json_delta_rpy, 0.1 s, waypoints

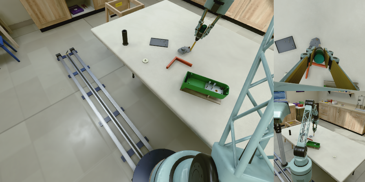R 855 -175 166, 11 7 -99, -53 -84 -12, 33. Base. Head 2 57. Camera 50 213 664, 55 2 -84, 4 -100 0

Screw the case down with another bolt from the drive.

{"arm": {"position": {"x": 16.4, "y": 8.2, "z": 0.2}, "rotation": {"roll": -3.4, "pitch": 5.1, "yaw": 1.6}, "grip": 0.00}, "head": {"pan": -0.5, "tilt": -0.1}}
